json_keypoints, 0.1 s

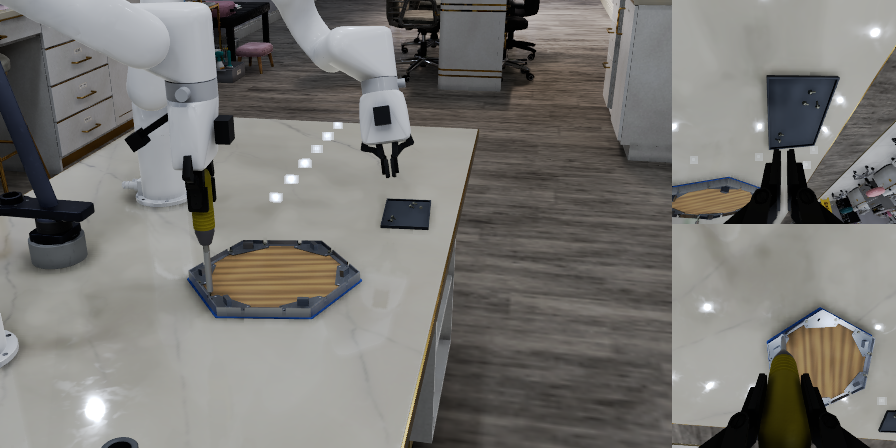R 346 -111 198, 0 0 -100, -12 99 0, 34. L 564 346 101, 19 -31 -93, 98 15 15, 6. Camera 814 -1153 620, -22 89 -39, 97 23 -2
{"right": {"points": [346.4, -111.0, 318.1, 349.7, -137.4, 198.0, 343.2, -83.7, 198.2]}, "left": {"points": [541.5, 384.3, 212.1, 577.0, 348.4, 102.5, 551.6, 344.6, 98.6]}}

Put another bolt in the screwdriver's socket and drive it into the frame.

{"right": {"points": [346.4, -110.7, 319.5, 347.8, -120.3, 199.4, 345.4, -100.1, 199.5]}, "left": {"points": [557.2, 384.5, 216.3, 595.2, 363.7, 103.6, 571.1, 349.7, 101.5]}}
